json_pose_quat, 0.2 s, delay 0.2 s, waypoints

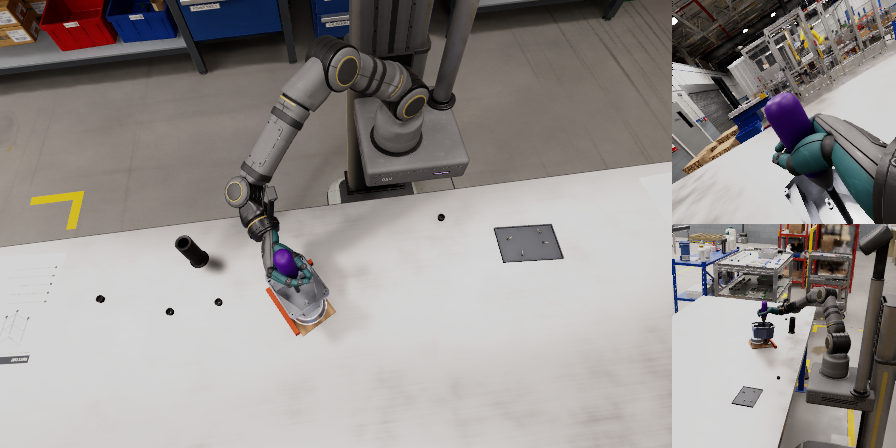R 506 -273 198, 46 86 -23, 88 -48 0, 0, tips 14 39 103, 18 53 104, 4 41 104. Base. Camera 752 -216 870, -46 1 -89, 11 99 -4
{"arm": {"position": [0.506, -0.273, 0.198], "rotation": [0.319, -0.674, -0.401, -0.533], "gripper": 0.000, "thumb": [0.014, 0.039, 0.103], "index": [0.018, 0.053, 0.104], "middle": [0.004, 0.041, 0.104]}, "base": [0.000, 0.000, 0.000]}

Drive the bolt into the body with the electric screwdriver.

{"arm": {"position": [0.506, -0.272, 0.200], "rotation": [0.322, -0.675, -0.398, -0.532], "thumb": [0.012, 0.043, 0.102], "index": [0.018, 0.051, 0.103], "middle": [0.003, 0.038, 0.103]}, "base": [0.000, -0.001, 0.000]}
